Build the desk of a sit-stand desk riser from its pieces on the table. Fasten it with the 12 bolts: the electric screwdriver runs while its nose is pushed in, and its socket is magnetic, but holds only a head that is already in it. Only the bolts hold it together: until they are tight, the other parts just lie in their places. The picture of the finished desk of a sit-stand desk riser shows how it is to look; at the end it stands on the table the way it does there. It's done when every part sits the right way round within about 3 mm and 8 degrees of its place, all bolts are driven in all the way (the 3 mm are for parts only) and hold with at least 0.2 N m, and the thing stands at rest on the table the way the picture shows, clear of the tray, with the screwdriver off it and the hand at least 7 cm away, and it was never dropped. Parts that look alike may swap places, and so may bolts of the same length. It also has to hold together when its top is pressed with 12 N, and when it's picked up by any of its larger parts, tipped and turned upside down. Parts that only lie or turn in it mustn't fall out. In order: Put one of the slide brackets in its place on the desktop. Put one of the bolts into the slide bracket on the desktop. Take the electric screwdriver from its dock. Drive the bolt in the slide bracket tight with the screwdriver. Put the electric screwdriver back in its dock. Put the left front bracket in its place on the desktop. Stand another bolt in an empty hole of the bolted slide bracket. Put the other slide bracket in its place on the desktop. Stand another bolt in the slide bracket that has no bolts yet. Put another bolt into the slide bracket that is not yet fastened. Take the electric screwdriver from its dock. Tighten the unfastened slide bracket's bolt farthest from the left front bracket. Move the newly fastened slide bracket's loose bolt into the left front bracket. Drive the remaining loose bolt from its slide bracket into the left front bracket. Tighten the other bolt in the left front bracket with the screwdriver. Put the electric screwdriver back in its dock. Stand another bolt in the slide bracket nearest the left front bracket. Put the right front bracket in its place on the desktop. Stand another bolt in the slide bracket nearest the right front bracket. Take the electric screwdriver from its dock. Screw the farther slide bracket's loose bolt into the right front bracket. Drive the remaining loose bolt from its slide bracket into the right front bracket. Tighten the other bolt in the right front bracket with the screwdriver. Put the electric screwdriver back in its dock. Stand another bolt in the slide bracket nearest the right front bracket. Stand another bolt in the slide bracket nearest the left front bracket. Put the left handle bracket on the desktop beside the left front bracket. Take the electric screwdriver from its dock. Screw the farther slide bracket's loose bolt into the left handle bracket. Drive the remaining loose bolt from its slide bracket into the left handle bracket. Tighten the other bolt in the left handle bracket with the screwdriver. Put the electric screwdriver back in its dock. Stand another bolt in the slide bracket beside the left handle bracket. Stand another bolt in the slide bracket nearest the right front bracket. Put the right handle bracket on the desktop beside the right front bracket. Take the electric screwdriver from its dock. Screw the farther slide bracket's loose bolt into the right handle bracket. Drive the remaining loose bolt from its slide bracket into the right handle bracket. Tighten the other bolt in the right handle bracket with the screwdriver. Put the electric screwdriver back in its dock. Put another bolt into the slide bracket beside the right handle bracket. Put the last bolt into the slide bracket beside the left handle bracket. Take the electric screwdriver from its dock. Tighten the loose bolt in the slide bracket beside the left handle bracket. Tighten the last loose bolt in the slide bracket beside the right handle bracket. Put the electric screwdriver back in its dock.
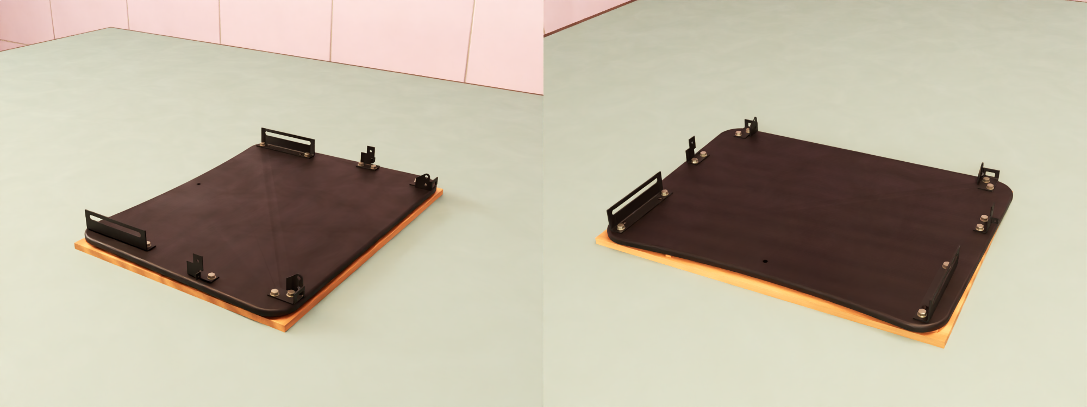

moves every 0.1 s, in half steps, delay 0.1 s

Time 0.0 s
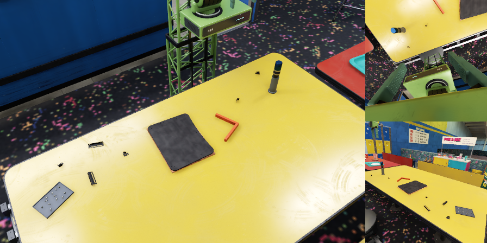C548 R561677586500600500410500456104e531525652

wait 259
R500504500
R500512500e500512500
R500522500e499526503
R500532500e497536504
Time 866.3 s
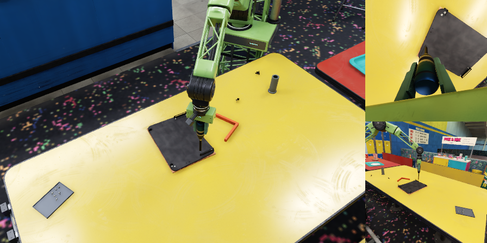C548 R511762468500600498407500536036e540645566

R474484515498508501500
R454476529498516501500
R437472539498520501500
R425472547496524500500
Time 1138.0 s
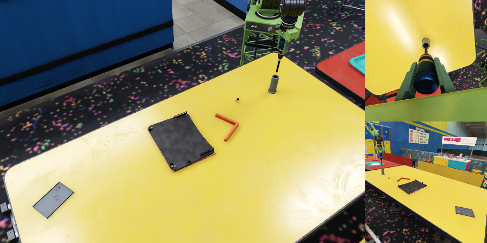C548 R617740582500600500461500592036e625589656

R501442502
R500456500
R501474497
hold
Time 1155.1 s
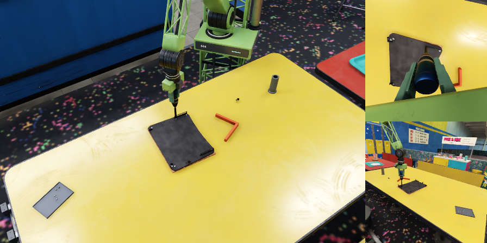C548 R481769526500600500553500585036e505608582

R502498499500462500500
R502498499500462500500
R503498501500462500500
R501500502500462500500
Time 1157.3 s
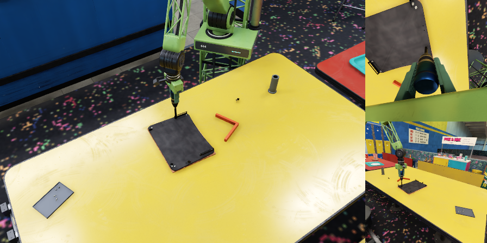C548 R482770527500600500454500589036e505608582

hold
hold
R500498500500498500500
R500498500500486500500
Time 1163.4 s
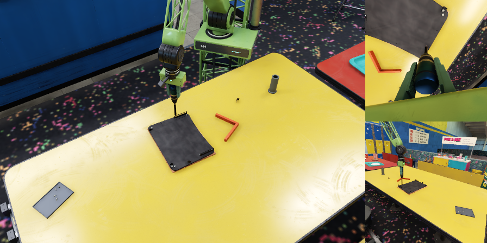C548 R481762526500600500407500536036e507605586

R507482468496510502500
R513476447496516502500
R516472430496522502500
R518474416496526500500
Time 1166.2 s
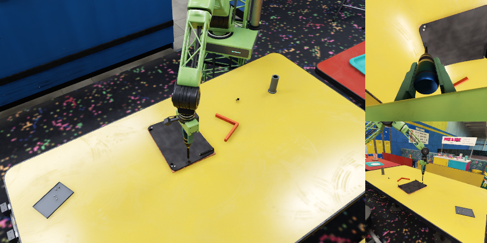C548 R497763458500600500454500589036e518634551

hold
hold
hold
hold
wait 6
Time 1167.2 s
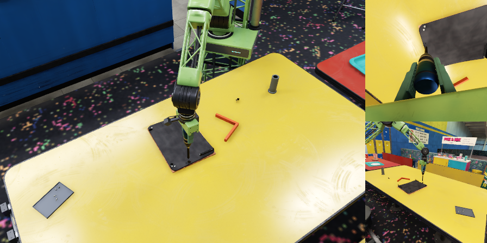C548 R497763458500600500454500589036e518634551

hold
hold
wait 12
R503500501
R504504503
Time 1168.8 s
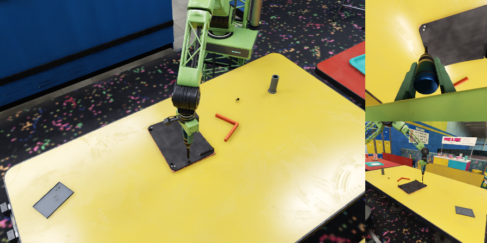C548 R497763458500600500454500589036e518634551

R505508502
R503512501
R503512501
R500512500
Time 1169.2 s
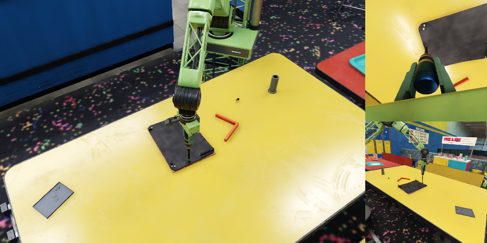C548 R498765458500600500454500589036e518634550

R500512500
R500516500
R500512500
R503504501
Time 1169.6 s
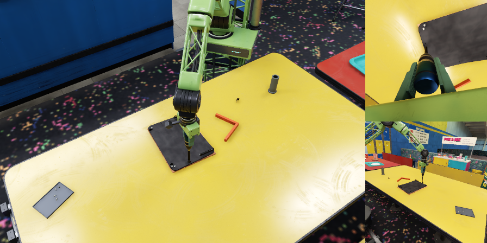C548 R498768458500600500454500589036e518636549

hold
R501498502
R498498501
R496498502
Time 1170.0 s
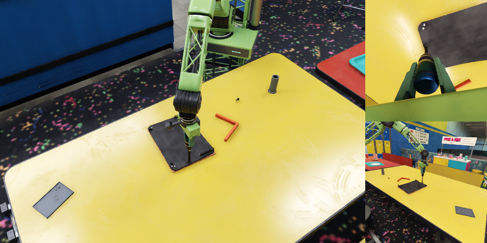C548 R498769459500600500454500589036e518636549

R497496499
hold
R501498497
hold
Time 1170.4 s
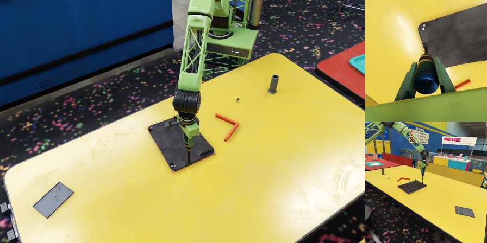C548 R498768459500600500454500589036e518636549

R504498498
R504498500
R504498503
hold
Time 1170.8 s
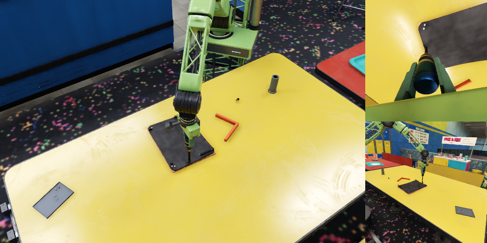C548 R498769458500600500454500589036e518636548

R499498503
R496500502
hold
R497498499
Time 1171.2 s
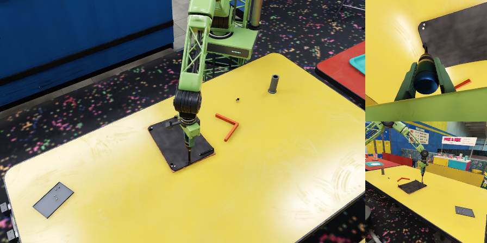C548 R498769459500600500454500589036e518636549

R499498498
R499500498
R501500497
R504498498
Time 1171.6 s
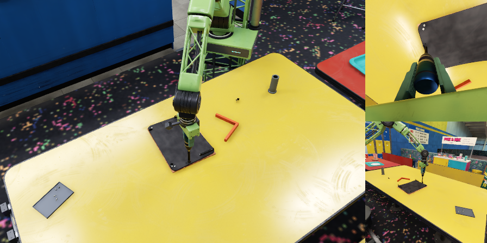C548 R498769458500600500454500589036e518636548

R504498500
R504500503
hold
R499500503
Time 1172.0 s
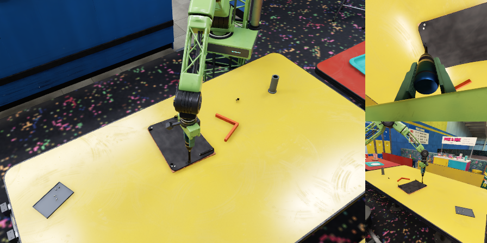C548 R498769458500600500454500589036e518636548

hold
R498500501
hold
R500500500
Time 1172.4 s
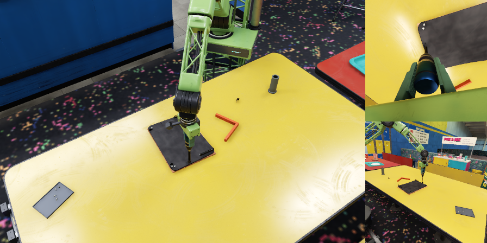C548 R498769459500600500454500589036e518636548

hold
hold
hold
hold
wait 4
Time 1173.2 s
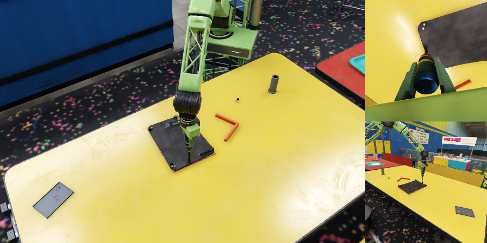C548 R498769459500600500454500589036e518637548

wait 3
R499500498
hold
hold
R502498499
R503498501
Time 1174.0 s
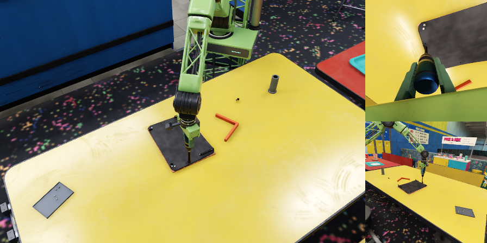C548 R498770458500600500454500589036e518637548

hold
R501498502
R499500503
hold
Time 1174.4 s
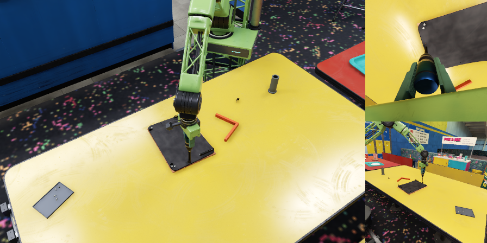C548 R499770459500600500454500589036e518637548

R498500501
R499500498
R499498498
hold
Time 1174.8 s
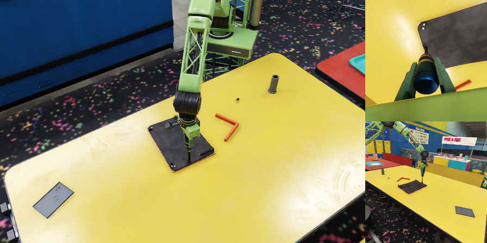C548 R498770459500600500454500589036e518637548

R502498499
R502500499
hold
R500500500
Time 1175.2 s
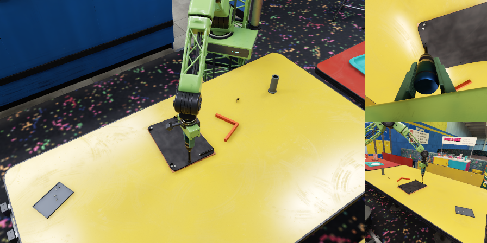C548 R498770459500600500454500589036e518637548

hold
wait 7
R500504500
R500506500
hold
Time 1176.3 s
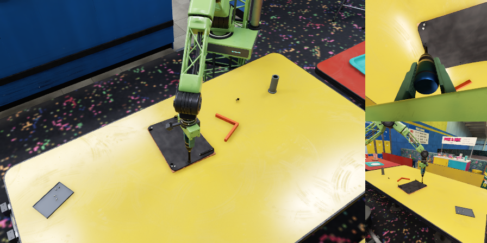C548 R498770459500600500454500589036e518637548

R500506500
R500508500
hold
hold
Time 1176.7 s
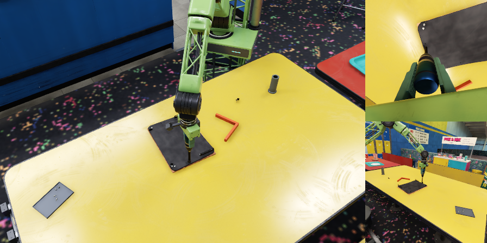C548 R498771459500600500454500589036e518637548

hold
hold
hold
hold
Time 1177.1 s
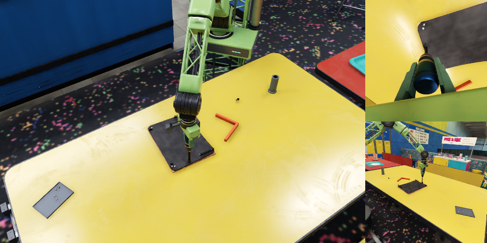C548 R498771459500600500454500589036e518637548

hold
hold
hold
hold
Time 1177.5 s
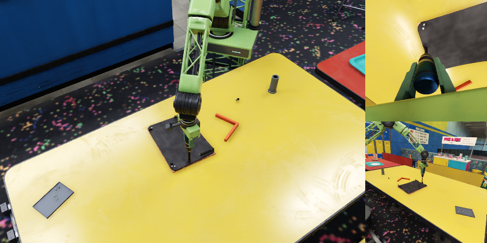C548 R498771459500600500454500589036e518637548

hold
hold
hold
R500502500
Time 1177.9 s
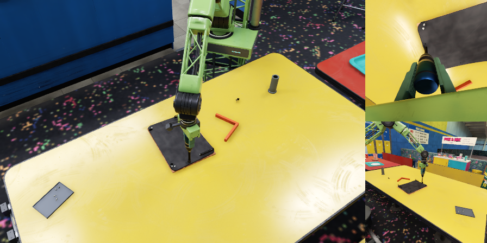C548 R498771459500600500454500589036e518637548

R500500500
R500498500
R500498500
hold
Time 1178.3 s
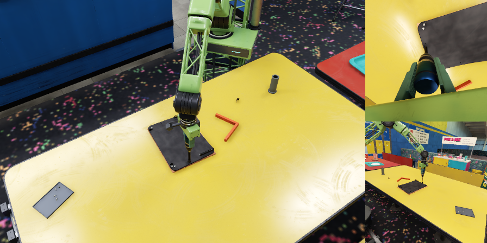C548 R498770459500600500454500589036e518637548

hold
hold
hold
hold
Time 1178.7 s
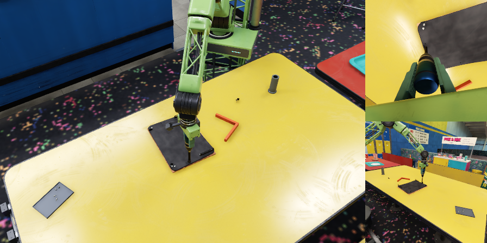C548 R498770459500600500454500589036e518637548

hold
hold
hold
hold
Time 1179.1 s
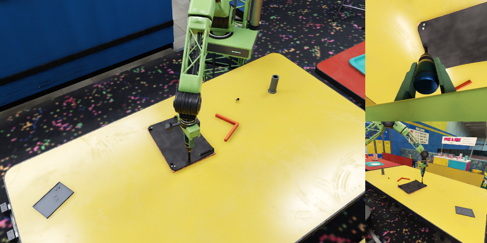C548 R498770459500600500454500589036e518637548

hold
hold
hold
hold
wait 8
